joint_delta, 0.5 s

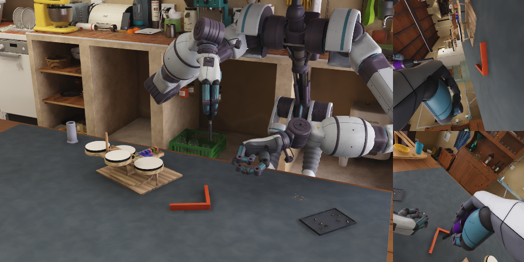R joints 87 33 -38 114 50 -101 32, 733 -102 1076, 0 -2 -100, 94 34 -1, 26, tips 22 34 153, 34 79 154, 9 80 154. L joints 69 44 -63 117 -8 -33 -4, 768 39 888, 93 6 -36, -13 97 -18, 0, tips 24 -51 133, 28 -66 135, 9 -55 84. Torso joints 417. Base. Camera 2017 472 1547, -84 -41 -37, -44 90 0

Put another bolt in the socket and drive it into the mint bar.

R518425449442442517517485t502521494i498490497m500490496 L422424546462313548507500t500498499i500501500m500500500 T501 B500500500
